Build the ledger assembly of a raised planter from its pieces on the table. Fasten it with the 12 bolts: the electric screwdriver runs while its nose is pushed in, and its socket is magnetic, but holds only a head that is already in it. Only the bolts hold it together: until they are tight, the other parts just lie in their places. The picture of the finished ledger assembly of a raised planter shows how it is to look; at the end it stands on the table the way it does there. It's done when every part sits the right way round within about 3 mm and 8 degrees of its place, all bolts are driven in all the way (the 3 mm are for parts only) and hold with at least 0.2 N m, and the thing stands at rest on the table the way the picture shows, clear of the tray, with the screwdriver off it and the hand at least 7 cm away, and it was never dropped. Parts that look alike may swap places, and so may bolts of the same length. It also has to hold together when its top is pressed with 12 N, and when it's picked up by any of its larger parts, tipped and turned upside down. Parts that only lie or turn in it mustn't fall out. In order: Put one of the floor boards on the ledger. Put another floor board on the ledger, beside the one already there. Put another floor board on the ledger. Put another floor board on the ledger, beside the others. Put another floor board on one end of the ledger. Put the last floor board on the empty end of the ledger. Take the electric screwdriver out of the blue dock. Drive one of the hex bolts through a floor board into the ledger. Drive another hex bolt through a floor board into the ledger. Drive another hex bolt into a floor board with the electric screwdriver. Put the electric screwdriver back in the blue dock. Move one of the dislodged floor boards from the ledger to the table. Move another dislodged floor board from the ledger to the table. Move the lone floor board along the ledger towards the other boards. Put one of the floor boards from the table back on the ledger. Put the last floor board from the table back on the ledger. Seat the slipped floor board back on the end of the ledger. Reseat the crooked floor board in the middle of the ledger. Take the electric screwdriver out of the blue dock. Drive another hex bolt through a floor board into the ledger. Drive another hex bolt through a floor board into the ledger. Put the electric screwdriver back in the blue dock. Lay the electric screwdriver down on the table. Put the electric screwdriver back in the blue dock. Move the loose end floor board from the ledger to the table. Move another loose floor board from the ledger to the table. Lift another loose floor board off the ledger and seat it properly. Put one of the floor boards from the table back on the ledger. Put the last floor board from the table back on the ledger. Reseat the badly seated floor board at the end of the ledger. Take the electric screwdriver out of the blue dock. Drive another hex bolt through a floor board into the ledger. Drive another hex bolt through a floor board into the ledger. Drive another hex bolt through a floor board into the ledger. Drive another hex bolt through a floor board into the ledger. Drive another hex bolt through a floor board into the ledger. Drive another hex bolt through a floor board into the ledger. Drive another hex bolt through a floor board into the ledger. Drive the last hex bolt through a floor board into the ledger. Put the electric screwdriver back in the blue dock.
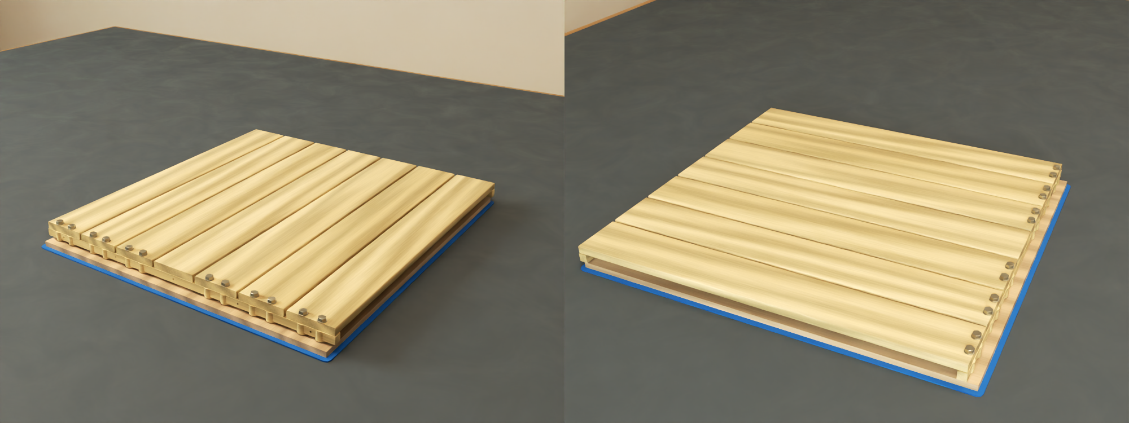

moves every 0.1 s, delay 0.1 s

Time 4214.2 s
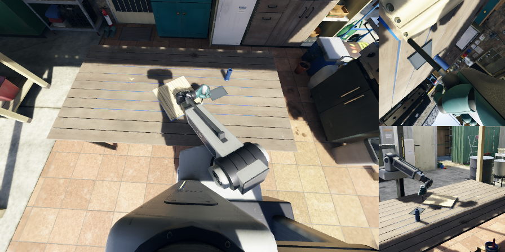C569 R540687381598508482516519597000t535565602i518532574m505529574r492526568l480527568e498663344

hold
R501502502t498502498
hold
R501502501
hold
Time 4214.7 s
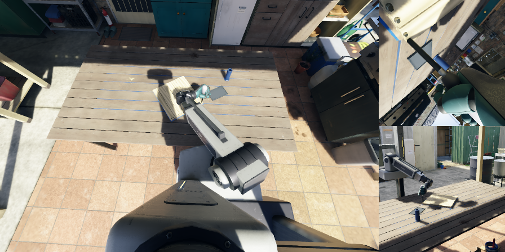C569 R540687381598508482516519597000t535566601i518532574m505529574r492526568l480527568e498663344

R501502501
R501503501
hold
Rl502501481
R502503501t499501500
